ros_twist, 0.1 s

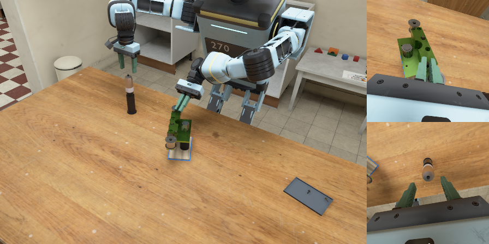R 443 -338 241, 1 -1 -100, 1 -100 1, 59. L 480 -42 157, 84 1 -54, 0 -100 -1, 8. Base. Camera 1325 487 861, -68 -41 -61, -53 85 3

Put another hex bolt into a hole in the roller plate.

right_twist: {linear: {x: 0.000, y: 0.000, z: 0.000}, angular: {x: 0.00, y: 0.00, z: 0.00}}
right_gripper: {position: 0.059}
left_twist: {linear: {x: -0.013, y: 0.004, z: 0.007}, angular: {x: -0.02, y: -0.35, z: 0.01}}
left_gripper: {position: 0.000}
cmd_vel: {linear: {x: 0.000, y: 0.000}, angular: {z: 0.00}}
